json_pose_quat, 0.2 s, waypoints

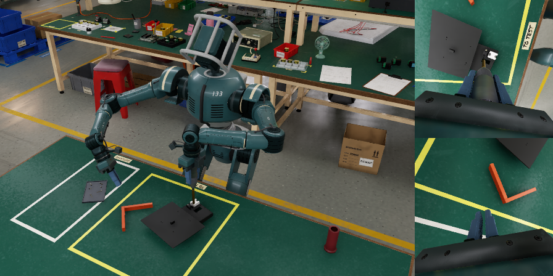R 501 -229 77, 4 53 -85, 82 47 33, 8. L 442 121 193, 0 -1 -100, -98 18 0, 37. Base. Camera 1549 816 1202, -74 -42 -53, -49 87 -1
{"right": {"position": [0.501, -0.229, 0.077], "rotation": [0.111, -0.451, -0.849, -0.253], "gripper": 0.008}, "left": {"position": [0.442, 0.121, 0.193], "rotation": [0.004, 0.642, -0.767, 0.001], "gripper": 0.037}, "base": [0.000, 0.000, 0.000]}

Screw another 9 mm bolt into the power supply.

{"right": {"position": [0.512, -0.274, 0.064], "rotation": [0.053, -0.391, -0.907, -0.145], "gripper": 0.009}, "left": {"position": [0.442, 0.122, 0.186], "gripper": 0.000}}
